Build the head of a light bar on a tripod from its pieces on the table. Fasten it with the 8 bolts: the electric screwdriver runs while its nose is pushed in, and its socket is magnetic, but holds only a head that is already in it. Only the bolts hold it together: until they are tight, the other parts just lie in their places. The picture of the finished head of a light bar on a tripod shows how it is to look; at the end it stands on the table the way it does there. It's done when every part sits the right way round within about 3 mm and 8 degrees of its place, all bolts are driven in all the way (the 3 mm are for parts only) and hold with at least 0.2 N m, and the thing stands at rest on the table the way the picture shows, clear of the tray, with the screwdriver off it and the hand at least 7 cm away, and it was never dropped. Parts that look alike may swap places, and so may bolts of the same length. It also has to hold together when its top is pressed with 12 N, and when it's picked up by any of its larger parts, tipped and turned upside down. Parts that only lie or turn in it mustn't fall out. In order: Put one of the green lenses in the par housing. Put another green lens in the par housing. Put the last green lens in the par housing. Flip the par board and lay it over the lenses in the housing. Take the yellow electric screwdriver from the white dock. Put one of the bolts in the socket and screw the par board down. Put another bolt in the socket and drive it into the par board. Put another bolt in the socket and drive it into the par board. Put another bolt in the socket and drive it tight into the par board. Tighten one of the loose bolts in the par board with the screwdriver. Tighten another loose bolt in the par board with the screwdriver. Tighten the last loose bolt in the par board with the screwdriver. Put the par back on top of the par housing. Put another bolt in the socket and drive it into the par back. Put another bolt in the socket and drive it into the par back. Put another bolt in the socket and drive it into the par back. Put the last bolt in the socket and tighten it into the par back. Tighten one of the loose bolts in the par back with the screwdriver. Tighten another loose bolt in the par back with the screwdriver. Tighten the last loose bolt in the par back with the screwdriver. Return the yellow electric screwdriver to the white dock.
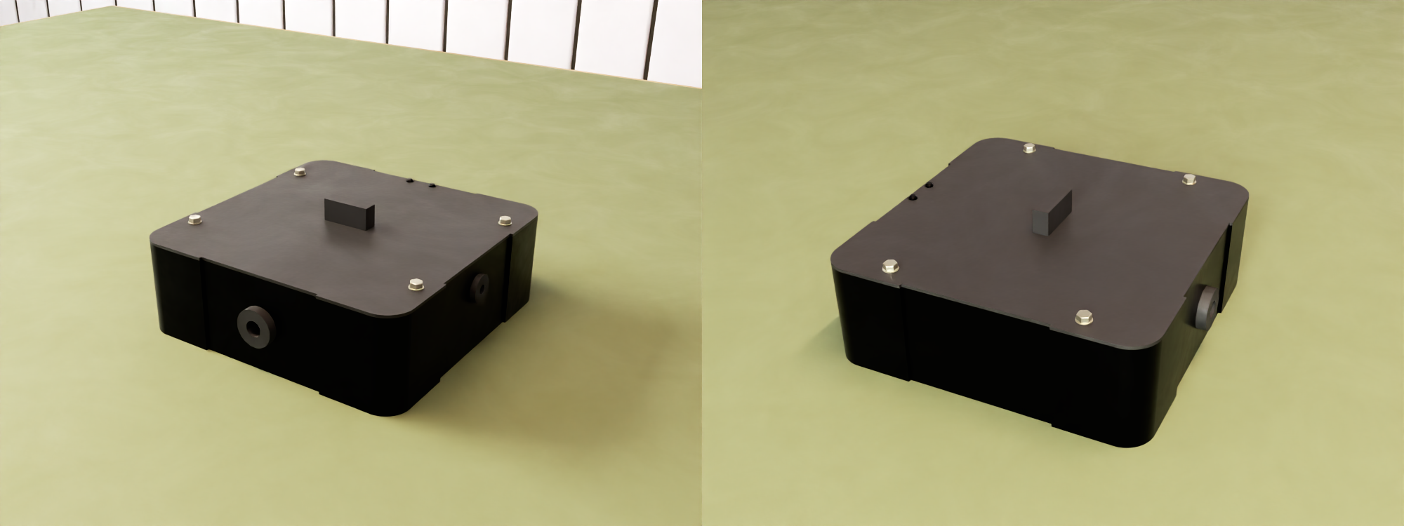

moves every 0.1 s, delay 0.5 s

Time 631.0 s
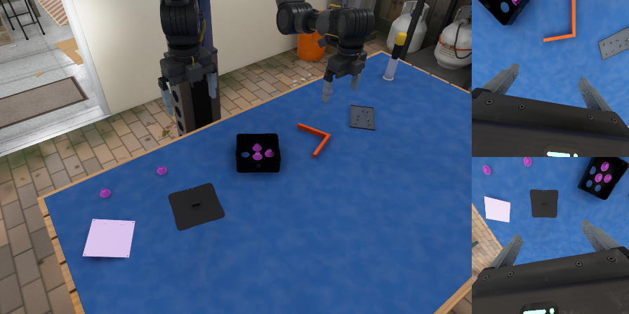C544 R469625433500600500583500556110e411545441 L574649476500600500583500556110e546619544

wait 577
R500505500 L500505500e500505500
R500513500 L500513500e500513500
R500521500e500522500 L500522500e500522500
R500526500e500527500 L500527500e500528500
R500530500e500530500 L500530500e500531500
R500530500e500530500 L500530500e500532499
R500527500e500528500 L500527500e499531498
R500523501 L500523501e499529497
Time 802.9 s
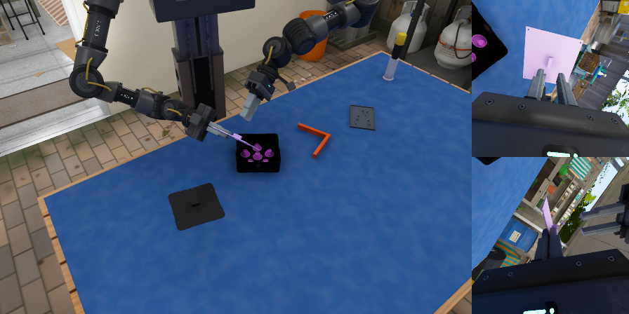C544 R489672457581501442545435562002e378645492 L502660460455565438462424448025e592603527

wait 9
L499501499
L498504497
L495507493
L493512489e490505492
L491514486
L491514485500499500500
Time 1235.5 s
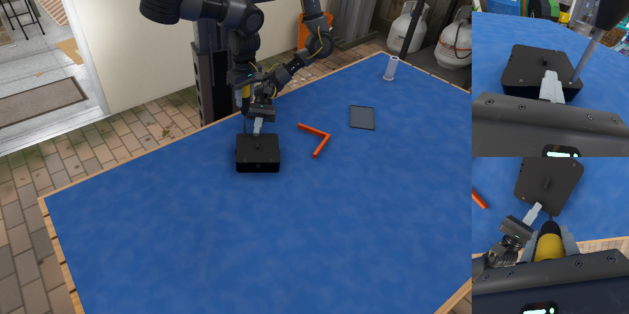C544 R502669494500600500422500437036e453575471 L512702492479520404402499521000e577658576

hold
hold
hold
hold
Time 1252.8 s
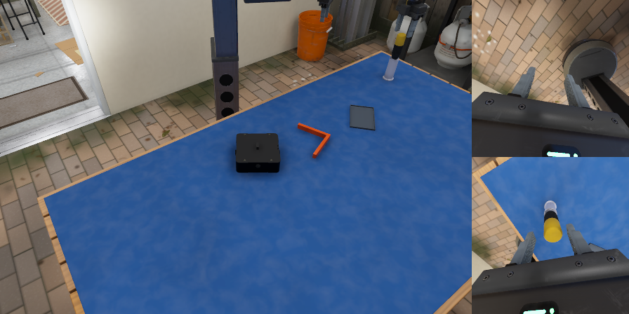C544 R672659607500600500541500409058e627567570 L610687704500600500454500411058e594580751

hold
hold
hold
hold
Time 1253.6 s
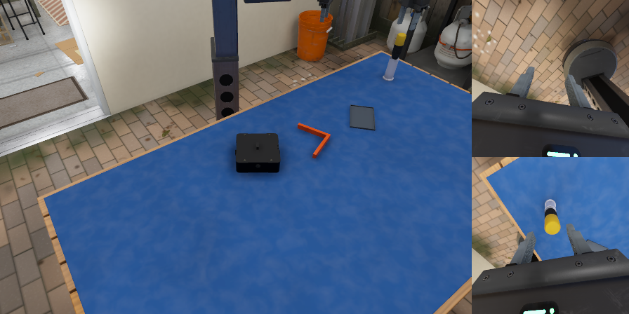C544 R672656607500600500542500409058e627565570 L610687704500600500454500411058e594580751

hold
hold
hold
hold
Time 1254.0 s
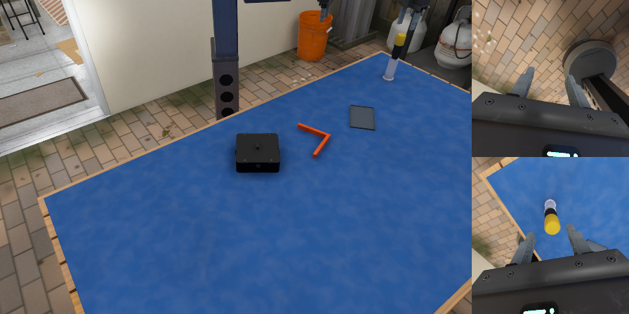C544 R672656607500600500542500409058e627565570 L610687704500600500454500411058e594580751

done
